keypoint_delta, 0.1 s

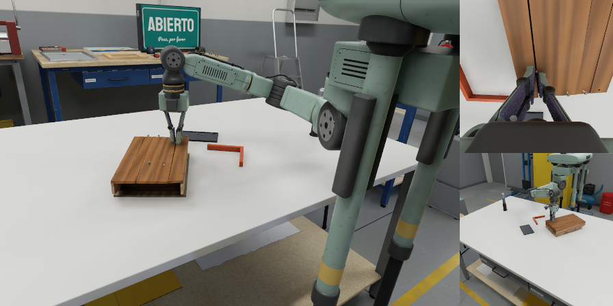R -154 375 962, 3 100 1, -100 3 3, 6. Base. Camera 460, 2 40 92, 100 -5 0

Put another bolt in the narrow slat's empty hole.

R500492500504500500495500500 B500500500
